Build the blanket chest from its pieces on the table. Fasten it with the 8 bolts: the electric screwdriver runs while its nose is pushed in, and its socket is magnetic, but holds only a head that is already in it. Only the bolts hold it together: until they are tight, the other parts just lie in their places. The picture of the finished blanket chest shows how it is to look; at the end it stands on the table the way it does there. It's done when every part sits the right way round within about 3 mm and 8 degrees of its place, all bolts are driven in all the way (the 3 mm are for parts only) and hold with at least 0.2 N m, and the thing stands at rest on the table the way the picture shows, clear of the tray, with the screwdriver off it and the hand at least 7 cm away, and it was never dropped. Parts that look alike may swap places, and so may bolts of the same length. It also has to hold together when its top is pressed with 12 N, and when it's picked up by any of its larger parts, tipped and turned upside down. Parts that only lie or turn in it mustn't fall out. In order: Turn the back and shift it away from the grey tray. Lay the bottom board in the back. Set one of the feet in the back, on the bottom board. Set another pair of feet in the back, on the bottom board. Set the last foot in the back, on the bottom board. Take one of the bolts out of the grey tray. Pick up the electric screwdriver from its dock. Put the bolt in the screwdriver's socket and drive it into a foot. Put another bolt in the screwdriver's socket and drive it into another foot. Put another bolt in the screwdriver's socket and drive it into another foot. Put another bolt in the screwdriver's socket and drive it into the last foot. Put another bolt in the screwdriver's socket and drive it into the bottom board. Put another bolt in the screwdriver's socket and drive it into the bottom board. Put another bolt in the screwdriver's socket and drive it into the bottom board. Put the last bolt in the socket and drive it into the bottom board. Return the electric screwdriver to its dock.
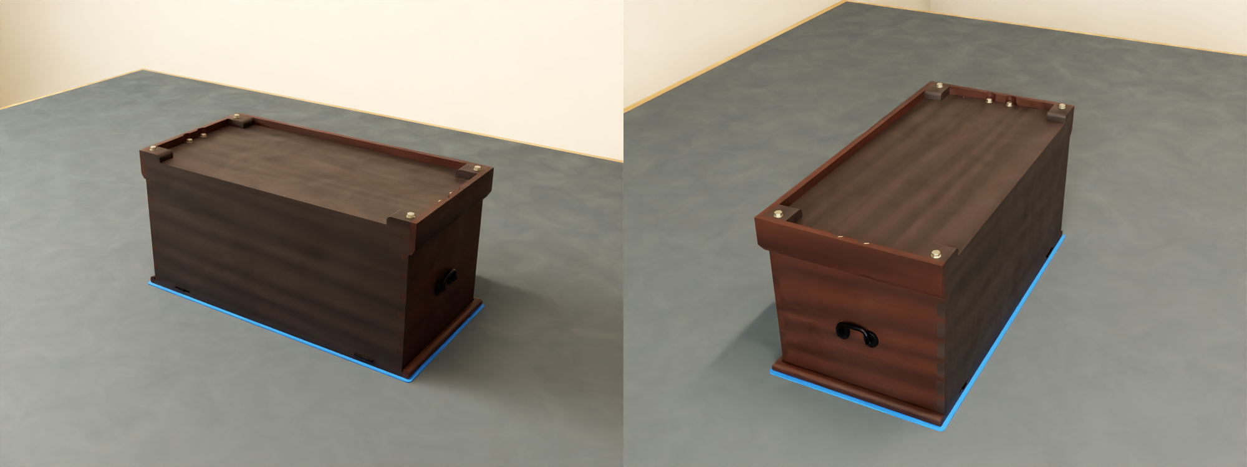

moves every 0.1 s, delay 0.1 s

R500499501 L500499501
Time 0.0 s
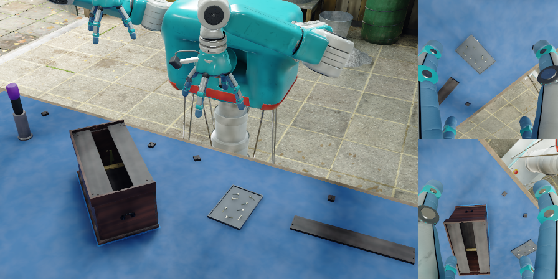C534 R431616557500600500590500457127t500427623i572500623m500572623r428500623e386596602 L502630485500600500410500543126t500573623i573500623m500427623r427500623e569604494

hold
R501498501 L501498501
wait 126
B503500500
B514500500
B526500500
B528500500
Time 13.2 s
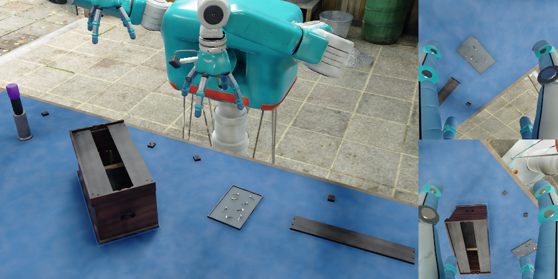C534 R430615556500600500590500457127t500427623i572500623m500572623r428500623e384596600 L502629484500600500410500544126t500573623i573500623m500427623r427500623e568604491

B521500500
hold
hold
hold
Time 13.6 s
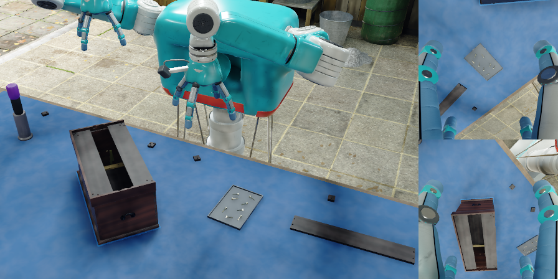C534 R426616547500600500590500457127t500427623i572500623m500572623r428500623e381596592 L497630475500600501410500543126t500573623i573500623m500427623r427500623e564604484

hold
hold
hold
hold
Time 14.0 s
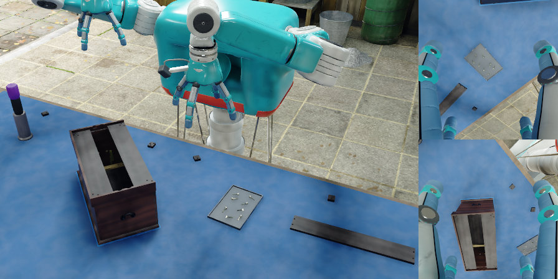C534 R426616547500600500590500457127t500427623i572500623m500572623r428500623e381596592 L497630474500600501410500543126t500573623i573500623m500427623r427500623e564604483

hold
hold
hold
hold
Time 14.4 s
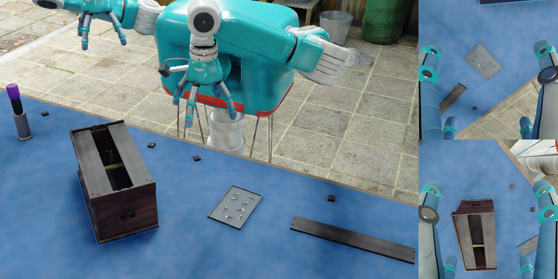C534 R426616547500600500590500457127t500427623i572500623m500572623r428500623e381596592 L497630475500600501410500543126t500573623i573500623m500427623r427500623e564604483

hold
hold
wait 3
R501499500t500504500i496500500m500496500r504500500 L501499501t500496500i496500500m500504500r504500500
R501501496500500499500t500512500i488500500m500488500r512500500 L506501499500501500500t500488500i488500500m500512500r512500500
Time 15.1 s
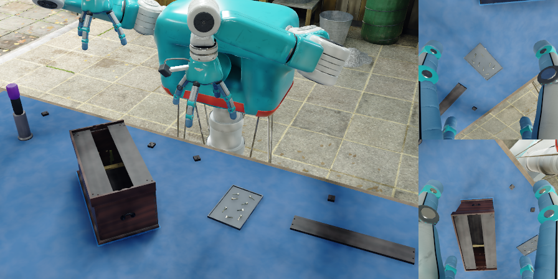C534 R426616547500600500590500457127t500427623i572500623m500572623r428500623e381596592 L497630475500600500410500543126t500573623i573500623m500427623r427500623e564604483

R502505490501500498500e502499496 L512503497500502500500t500488500i488500500m500512500r512500500e514498499
R504509481502499497500t500510499i489500499m500489499r511500499e504496494 L521507494500504500500t500490500i489500500m500511500r511500500e525494500
R506513473502499495500t500503500i499500500m500499500r501500500e507495490 L529511492500505500500t500493500i496500500m500504500r504500500e534492502
R508518464502499493500t500502501i493500501m500493501r507500501e509496484 L537515490500506500500i496500500m500504500r504500500e541493504
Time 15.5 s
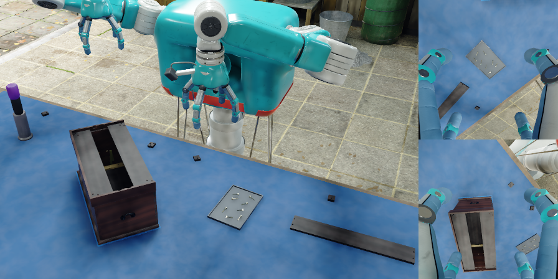C534 R427619542503600502590498457108t500439623i560500623m500560623r440500623e382596590 L502632473500600500411500546108t500560623i560500623m500440623r440500623e570603483

R509521458502499492500t500508501i485500501m500485501r515500501 L542517488500508500500t500503500
R509523457502498492500t500512501i478500500m500478500r522500500 L544518488500508500500t500501501i489500501m500511501r511500501
R510525457503498492500t500513500i480500499m500480499r520500499e514516468 L544520487500508500500t500493501i481500500m500519500r519500500
R510525458503499493500t500496499i509500499m500509499r491500499 L545519487500508500500t500486501i477500499m500523499r523500499e541509510
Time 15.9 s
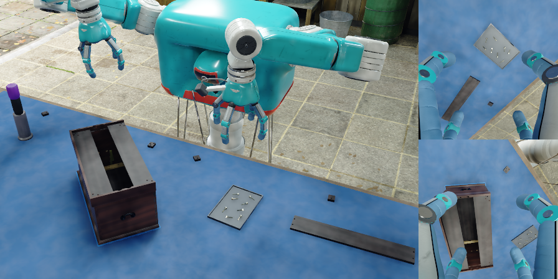C534 R430629525514599506591489459088t500447624i548500624m500548624r452500624e386598579 L520641468500600500417500556102t500559624i556500624m500444624r444500624e588604485

R511525460502499493500 L545519488500508500500t500486499i483500498m500517498r517500498
R511527461502499492500 L545519488500508500500t500504498i513500499m500487499r487500499
R510529461502499492500 L544521487500508500500
R511530464502499493500 L545522486500508500500t500509499
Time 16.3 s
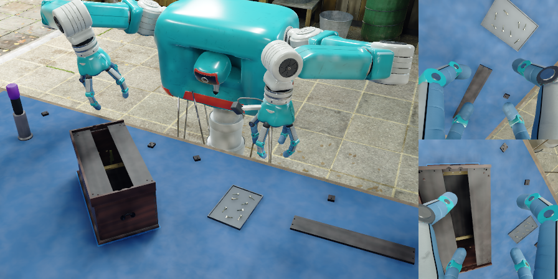C534 R435640506526596512590481460097t500444623i554500624m500554624r446500624e394606565 L539650462500600500425500566070t500546624i537500623m500463623r463500623e606608489

R513530469501499494500 L546521487500508500500
R512529477501499496500 L545521488500508500500
R511526484501500497500 L544522488500508500500
R509520491500500498500 L544522488500507500500
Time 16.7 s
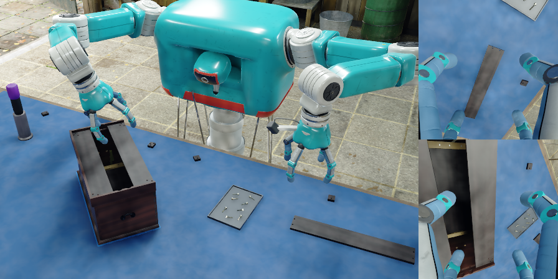C534 R440654492535593516588474461100t500443623i556500623m500556623r444500623e405616554 L559660456500600501433499574097t500555623i555500623m500445623r445500623e619611497

R507514497 L544521488500507500500
R504507501e500502500 L544521489499508500500
R502503501 L544522489499508500500e513501513
R501500501e499499500 L543523488500508500500
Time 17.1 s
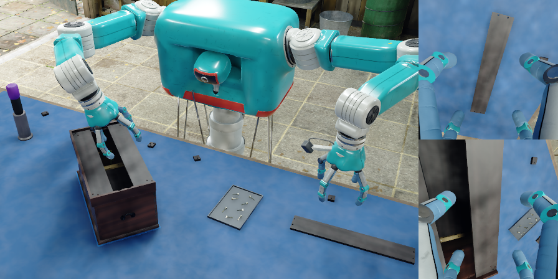C534 R443662490536592516588472461100t500443623i556500623m500556623r444500623e407620551 L578670450499600500442499582097t500555623i555500623m500445623r445500623e628612504

L542525488500508499500
L541523487499507500500
L540525489500507500500
L536528490500507500500
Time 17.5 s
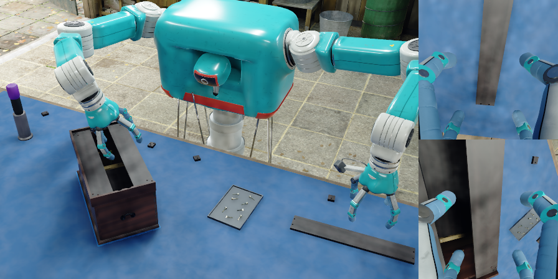C534 R443662490536592516588472461100t500443623i556500623m500556623r444500623e407619552 L597682444499600500452500588097t500555623i555500623m500445623r445500623e631615507

L530528491500506500500
L523523494499504499500
L515518496499503499500
L508512498
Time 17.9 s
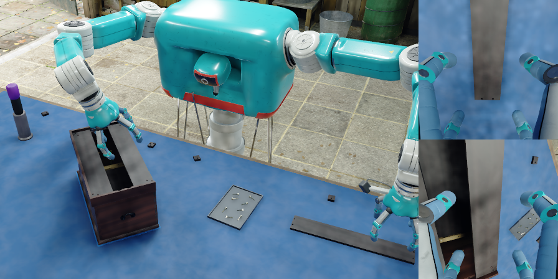C534 R444662490536592516588472461100t500443623i556500623m500556623r444500623e407619552 L611695440500600500460500592097t500555623i555500623m500445623r445500623e631620506

L503507500
L501502500
hold
L500498501
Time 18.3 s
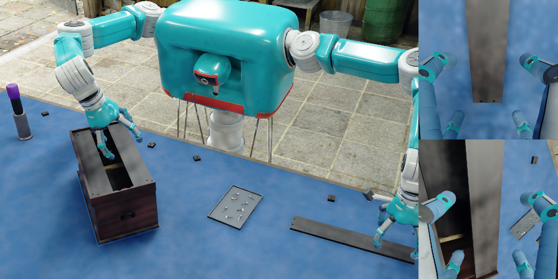C534 R443662490536592516588472461100t500443623i556500623m500556623r444500623e407619552 L613698439500600500461500592097t500555623i555500623m500445623r445500623e631621506

hold
hold
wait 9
R501499501
R503503502
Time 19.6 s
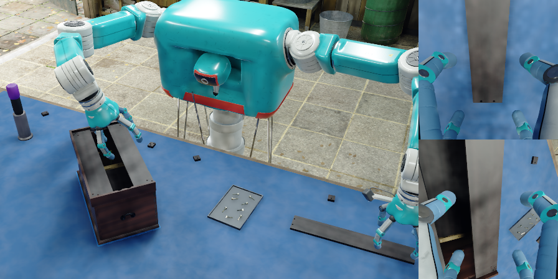C534 R443662490536592516588472461100t500443623i556500623m500556623r444500623e407620552 L613698439500600500461500592097t500555623i555500623m500445623r445500623e631621506

R505509503
R507515503
R508519504
R509520504
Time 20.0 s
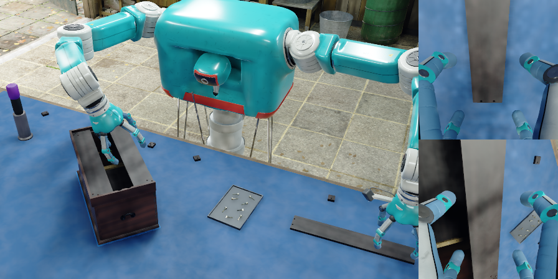C534 R446668490536592516588472461100t500443623i556500623m500556623r444500623e406622552 L613698439500600500461500592097t500555623i555500623m500445623r445500623e631621506

R508520504
R509519504
R508516504t500507500i496500500m500496500r504500500
R506511503
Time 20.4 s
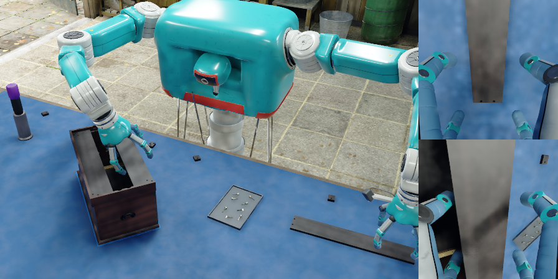C534 R450678492536592516588472461099t500444623i556500623m500556623r444500623e405628552 L613698439500600500461500592097t500555623i555500623m500445623r445500623e631621506

R503507502i495500500m500496500r504500500
R502503502t500502500i495500500m500495500r505500500
Ri495500500m500495500r505500500
Ri495500500m500495500r505500500
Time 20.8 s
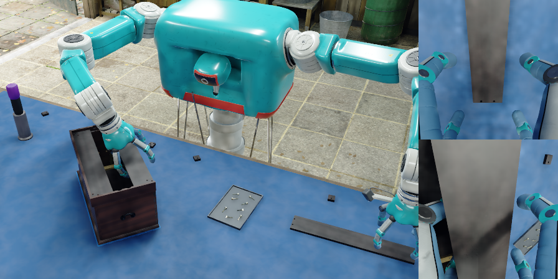C534 R451680493536592516588472461089t500450623i551500623m500551623r449500623e405630552 L613698439500600500461500592097t500555623i555500623m500445623r445500623e631621506

Rt500502500i495500500m500495500r505500500
Rt500503500i495500500m500495500r505500500
Rt500503500i495500500m500495500r505500500
Rt500503500i495500500m500495500r505500500
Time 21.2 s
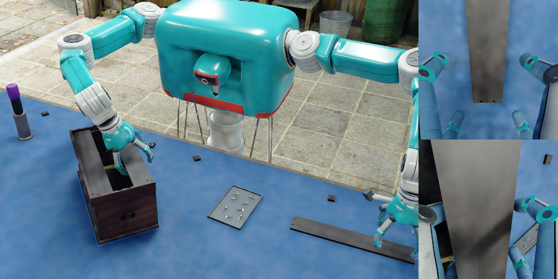C534 R451680493536592516588472461080t500452623i545500623m500545623r455500623e405630552 L613698439500600500461500592097t500555623i555500623m500445623r445500623e631621506

Rt500503500i495500500m500495500r505500500
Rt500504500i495500500m500495500r505500500
Rt500505500i495500500m500495500r505500500
Rt500505500i495500500m500495500r505500500
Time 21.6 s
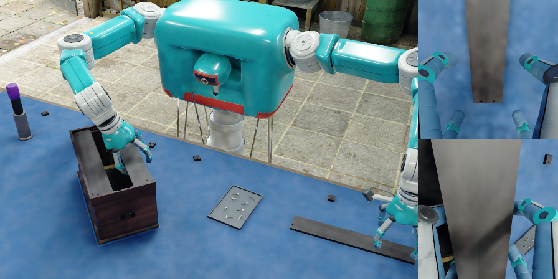C534 R451680493536592516588472461071t500456623i540500623m500540623r460500623e405630552 L613698439500600500461500592097t500555623i555500623m500445623r445500623e631621506

Rt500505500i495500500m500495500r505500500
Rt500505500i495500500m500495500r505500500
Rt500505500i495500500m500495500r505500500
Rt500505500i495500500m500495500r505500500
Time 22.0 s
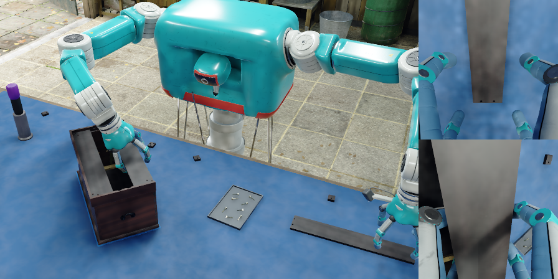C534 R451680493536592516588472461061t500461623i535500623m500535623r465500623e405630552 L613698439500600500461500592097t500555623i555500623m500445623r445500623e631621506

Rt500505500i495500500m500495500r505500500
Rt500505500i495500500m500495500r505500500
Rt500505500i495500500m500495500r505500500
Rt500505500i495500500m500495500r505500500
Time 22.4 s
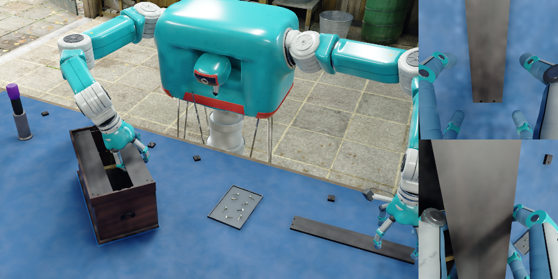C534 R451680493536592516588472461048t500468623i529500623m500529623r471500623e405630552 L613698439500600500461500592097t500555623i555500623m500445623r445500623e631621506

Rt500505500i495500500m500494500r505500500
Rt500505500i495500500m500495500r500500499
Rt500505500i494500500m500494500r499500500
Rt500505500i494500500m500494500
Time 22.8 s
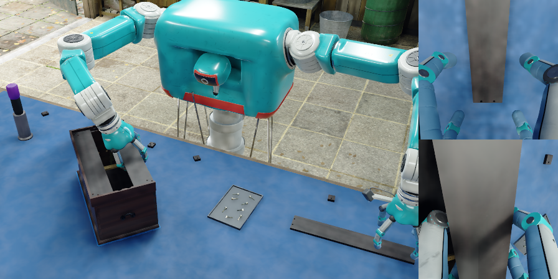C534 R451680493536592516588472461037t500474623i524500623m500523623r473500623e405630552 L613698439500600500461500592097t500555623i555500623m500445623r445500623e631621506

Rt500501500i494500500m500494500
Rt500501500i498500500m500498500r501500500
Rt500505498i492500496m500493496r508500497
Rt500511496i486500493m500487493r515500494
Rt500514494i482500490m500482490r519500492
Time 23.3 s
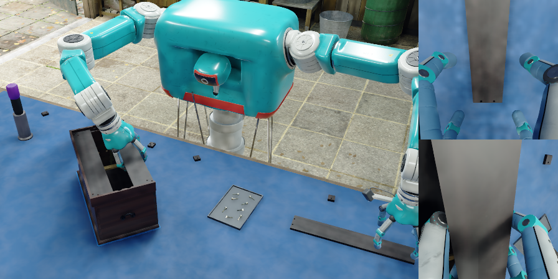C534 R451680493536592516588472461032t500476623i521500624m500521624r473500623e405630552 L613698439500600500461500592097t500555623i555500623m500445623r445500623e631621506

R500498500500500500500t500510496i482500491m500482491r514500495
Rt500506498i481500490m500481490r508500498
Rt500502500m500482491r504500500
Rm501483491r504501500
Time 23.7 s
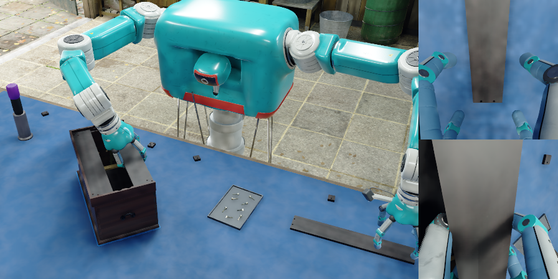C534 R451681493537591516587471461022t500484619i519500623m500519623r483500619e405630552 L613698439500600500461500592097t500555623i555500623m500445623r445500623e631621506

R500497501i482501490m501483491r505501499
Ri481501490m501483491r506501499
Ri482502490m502482490r506502498
Ri482502490m502482490r506502498
Ri482502490m502482490r506502498
Ri482502490m503482490r506502499
Ri482503490m503482490r505503499
Ri481503490m503481490r505503500
Ri481503490m503481490r506503499
Ri481503490m503481490r506503499
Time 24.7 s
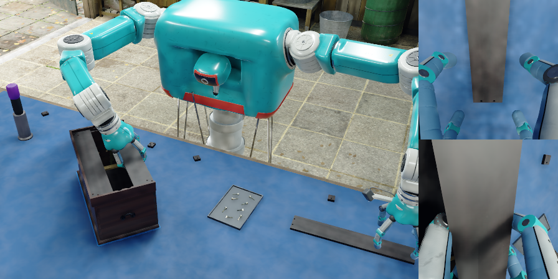C534 R451681493538591516587471461023t500483620i519500623m500519623r480500621e405630552 L613698439500600500461500592097t500555623i555500623m500445623r445500623e631621506

Rt501502500i481503490m504482490r507503498
R500496500i481503490m504482490r507503498
R500494501i481503489m504482490r506504498
R499491503499499501500i481504490m504482490r506504499
R498488507499497501500t501503499i481504489m504481489r505504499e496490503
R496487513499494502500i481504489m504480488r505504499
R495485517499492502500t501503499i481504489m504482489r506504498
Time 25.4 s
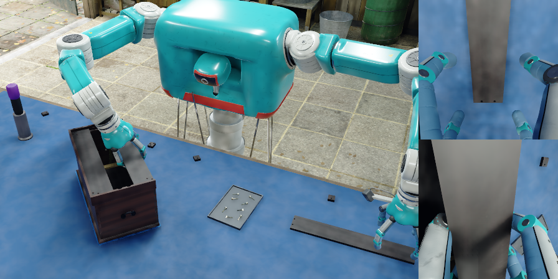C534 R450679494538591517588471462024t500482621i519500623m500519622r480500621e404629553 L612698439500600500461500592097t500555623i555500623m500445623r445500623e631621506

R493488522499489502500t501502500i480504489m504482490r506504499
R491490527499486502500t501502500i481504489m504482490r506504499
R490493531499485502500t501502500i481504489m504482490r506504499
R489495533499484502500t501503499i481504489m504482490r506504499
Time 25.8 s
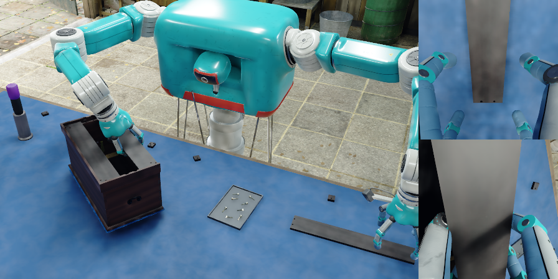C534 R447675503534591523593471477024t500481621i519500623m500519622r479500621e398627557 L613698439500600500461500592097t500555623i555500623m500445623r445500623e631621506

R488496533499483501500t501503499i481504489m504482490r506504499
R488497533499483501500t501503499i481504489m504482490r506504499
R488499531499484502500i481504489m505482490r506505499e485496516
R489500528499485502500t501502500i481504489m505482490r507505498
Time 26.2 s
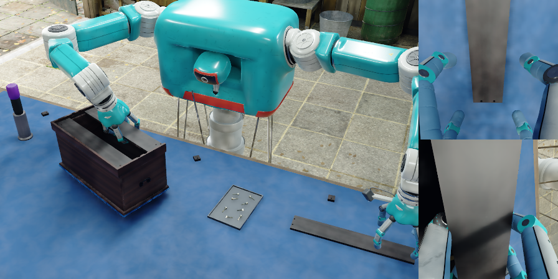C534 R442675518527591530596471501024t500481621i519500623m500519622r478500621e391627564 L612698439500600500461500592097t500555623i555500623m500445623r445500623e631621506

R491502522499488501500t501502500i481504489m505482490r507505498
R494503517499491501500t501502500i481504489m505482490r507505498
R496503512499494501500t501503499i481504488m505482489r506505498
R497503507498497501500t501503499i481504489m505482490r505505499
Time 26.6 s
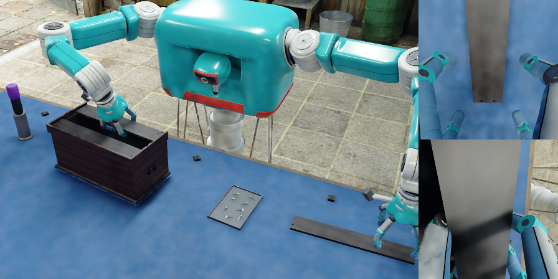C534 R437678529521591536594471520025t500481621i519500623m500519622r479500621e386628570 L612698439500600500461500592097t500555623i555500623m500445623r445500623e631621506

R499502503t501503499i481504489m505482490r505505499
R500501501t501503499i481504489m505482490r505505499
Rt501503499i481504489m505482490r505505499
R500497500i481504489m505482490r506505499
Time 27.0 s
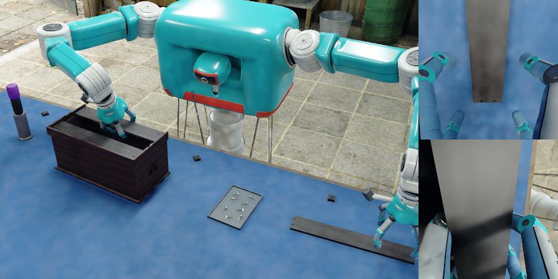C534 R437680530520591536593471522024t500481621i518500622m500518622r479500621e385629571 L612698439500600500461500592097t500555623i555500623m500445623r445500623e631621506

Rt501503500i481504489m505482490r506505499
Rt501502500i481504489m505482490r506505499
Rt501503500i481504489m505482490r506505499
Rt501503499i481504489m505482490r506505499
Rt501504499i481504489m505482490r506505499
Rt501504499i481504489m505482490r506505498
Rt501503499i481504489m505482490r507505498
Rt501503499i481504489m505482490r507505498
Rt501503499i481504489m505482490r506505499
Rt501503499i481504489m505482490r506505499
Ri481504489m505482490r506505499
Rt501503500i481504489m505482490r506505499
Rt501502500i481504489m505482490r506505499
Rt501502500i481504489m505482490r506505499
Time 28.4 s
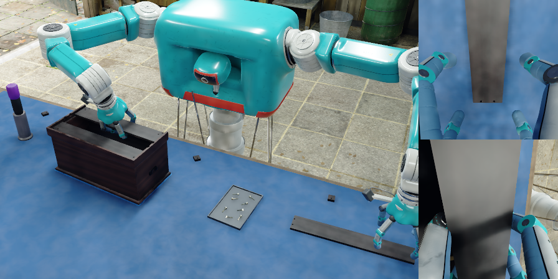C534 R437681530520591535593471522025t500481621i518500622m500518622r479500621e385629571 L613698439500600500461500592097t500555623i555500623m500445623r445500623e631621506

Rt501503499i481504489m505482490r507505498
Rt501503499i481504489m505482490r507505498
Rt501503499i481504489m505482490r507505498
Rt501503499i481504489m505482490r506505499
Rt501503499i481504489m505482490r506505499
Ri481504489m505482490r506505499
Rt501503500i481504489m505482490r506505499
Rt501502500i481504489m505482490r507505498
Rt501502500i481504489m505482490r507505498
Rt501503499i481504489m505482490r507505498
Rt501503499i481504489m505482490r506505499
Rt501503499i481504489m505482490r505505499
Rt501503499i481504489m505482490r506505499
Ri481504489m505482490r506505499
Ri481504489m505482490r506505499
Rt501503500i481504489m505482490r506505499
Rt501502500i481504489m505482490r507505498
Ri481504489m505482490r507505498
Rt501503499i481504489m505482490r507505498
Rt501503499i481504489m505482490r506505499
Rt501503499i481504489m505482490r506505499
Rt501503499i481504489m505482490r506505499
Rt501503499i481504489m505482490r506505498
R501499501499500501500t500502500i488503494m503489495r504503499 L500499501
R500498500t500500501i498500499m501498499r501501500 L500503501
Rt500498500i501500500m500501500r498500500 L501507501
Rt500497500i502500500m500502500r497500501 L501511500
Rt500496499i503500499m500503499r496500500 L500513500
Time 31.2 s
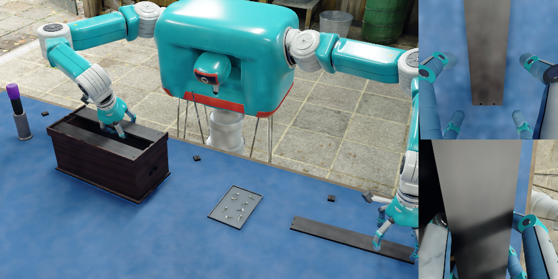C534 R437681530520591536593471522028t500479622i521500623m500521623r477500621e385629571 L613701439500600500461500592097t500555623i555500623m500445623r445500623e631623505

Rt500493501i508500500m500508500r493500501 L501512501
Rt500482501i519500499m500519499r481500501 L501509501
Rt500475501i529500499m500529499r472500501 L500505501
Rt500472501i529500500m500529500r470500501
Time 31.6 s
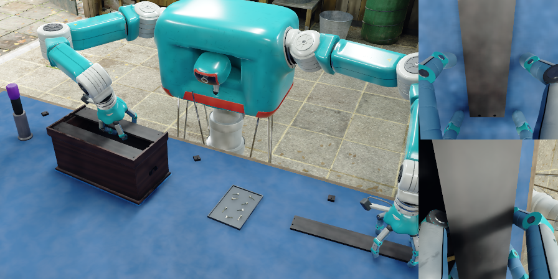C534 R437680529519592535594472522043t500472622i528500623m500528623r470500622e385629571 L613706439500600500461500592097t500555623i555500623m500445623r445500623e630624504

Ri521500500r480500500
Rr491500499 L501499500
Rt500496500m500504500r498500500
hold
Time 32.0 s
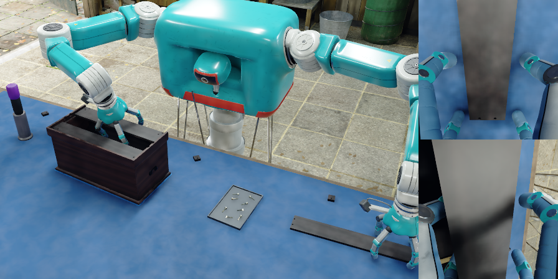C534 R437680529519592535594472522097t500445623i555500623m500555623r443500623e385629571 L613707439500600500461500592097t500555623i556500623m500445623r444500623e630625504

L500499501i500500501r500500501
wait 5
Li501500500
hold
hold
hold
hold
Li501500499
Lr499500499
hold
hold
L500499501500500501500
hold
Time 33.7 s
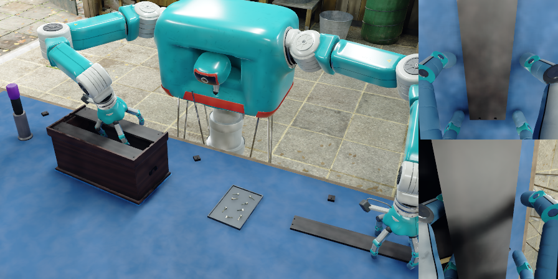C534 R437680529519592535594472522100t500443623i557500623m500556623r443500623e385629571 L613707439500600500461500592097t500555623i556500623m500445623r444500623e630625504

hold
Li500500501r500500501
Lm500500501
hold
Li499500500
hold
hold
Lm500500499r501500500
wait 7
Lt500498500i498500500m500504500r503500500
R500496500 Lt500489500i489500500m500512500r511500500
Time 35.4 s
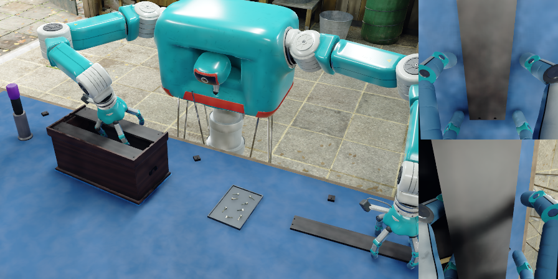C534 R437680530519592535594472522100t500443623i557500623m500556623r443500623e385629571 L613707439500600500461500592098t500555623i555500623m500444623r444500623e630625504

R500494499 Lt500488500i488500500m500513500r512500500
R499489497 Li488500500m500513500r513500500
R497483495 Lt500495500i488500500m500513500r512500500
R497476493498500501500 Lt500497500i488500500m500500501r512500500
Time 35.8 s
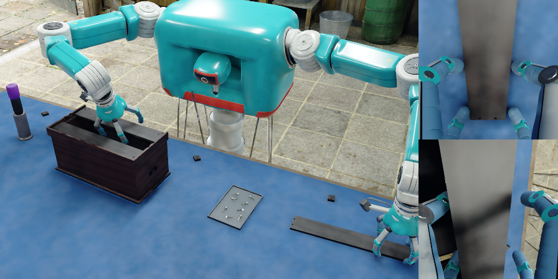C534 R436677528519592535594472522100t500443623i557500623m500556623r443500623e386628570 L612707439500600500461500592074t500544623i545500623m500457623r454500623e630625504

R497472493496500502500e501481500 Lt500507500i496500500m500501500r505500500
R500472497491500505500 Lt500501500i493500499m500509499r508500499
R503475501486500508500 Lt500494499i483500496m500519496r518500497
R506481506484500509500 Lt500487498i478500494m500523494r523500495
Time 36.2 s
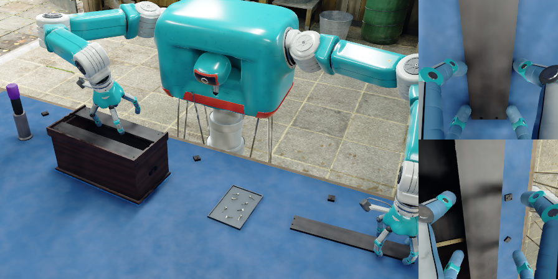C534 R435667526514596525595480524100t500443623i557500623m500556623r443500623e386620571 L613707439500600500461500592073t500546623i541500623m500460623r457500623e630625504

R508488509483500509500 Lt500490499i481500496m500520495r522500496
R508493509486500508500 Lt500495500i488500498m500514497r517500497
R506495507490500506500 Lt500496500i487500497m500516496r518500496
R504497504 Lt500495500i486500497m500517496r520500496
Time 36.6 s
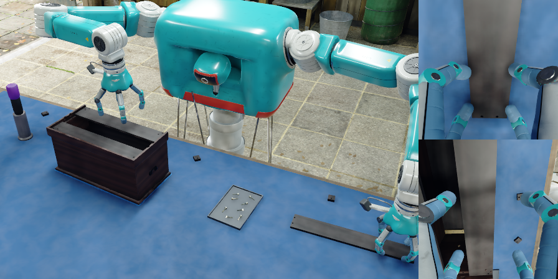C534 R438662529502600503596498527100t500443623i557500623m500556623r443500623e384614575 L612706439500600500461500592063t500540622i536500622m500464622r459500623e630625504

Lt500494500i484500496m500518495
R501498500500499500500
Lt500494499r521500495
hold
